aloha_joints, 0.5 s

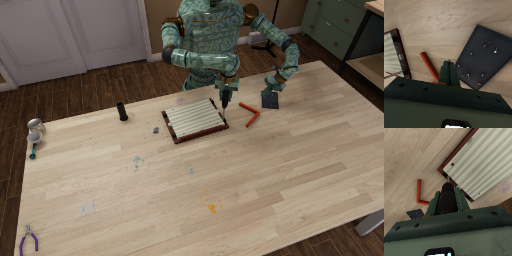R joints 108 21 -87 75 -127 118 45, 601 -113 174, 0 -1 -100, -51 -86 0, 33. L joints 70 41 -56 90 128 -109 58, 528 168 60, -18 -47 -87, 27 82 -50, 2. Torso joints 212. Base. Camera 1466 -570 1030, -64 20 -74, 32 95 -1
[1.229, 0.709, -0.970, 1.568, 2.230, -1.896, 1.009, 0.02, 1.891, 0.367, -1.516, 1.305, -2.221, 2.054, 0.783, 0.30, 0.212, 0.000, 0.000, 0.000]

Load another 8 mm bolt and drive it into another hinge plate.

[1.175, 0.717, -0.955, 1.526, 2.377, -1.650, 1.389, 0.00, 1.894, 0.367, -1.518, 1.296, -2.218, 2.056, 0.774, 0.00, 0.212, 0.000, 0.000, 0.000]
